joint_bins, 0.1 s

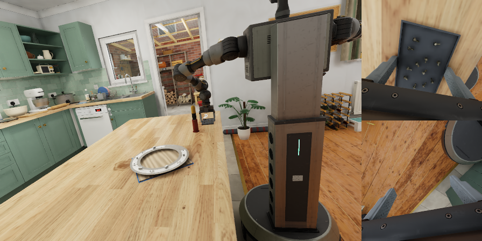R joints 92 47 -112 121 -71 -10 113, 421 -309 144, 0 0 -100, -76 65 0, 110. L joints 64 65 -102 105 -58 -19 -55, 373 444 13, 0 0 -100, -2 -100 0, 96. Torso joints 786. Base. Camera -1013 365 440, 94 21 -28, 17 -97 -15

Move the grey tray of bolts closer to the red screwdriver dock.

128 127 128 128 128 128 128 255 127 128 128 126 129 129 126 254 128 128 128 128
